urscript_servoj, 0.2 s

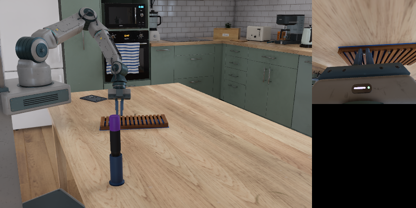R joints -18 67 -51 123 56 29 57, 359 -242 34, -29 -32 -90, 80 -60 -4, 10. Torso joints 561. Base. Camera -593 -1488 513, 67 69 -27, 72 -69 0
servoj([-0.3172, 1.1634, -0.8969, 2.1431, 0.9840, 0.5000, 0.9951])
rq_move(232)
set_torso([0.561])
set_base([0.000, 0.000, 0.0000])

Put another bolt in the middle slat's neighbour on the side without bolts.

servoj([-0.3206, 1.1609, -0.8983, 2.1456, 0.9833, 0.5012, 0.9967])
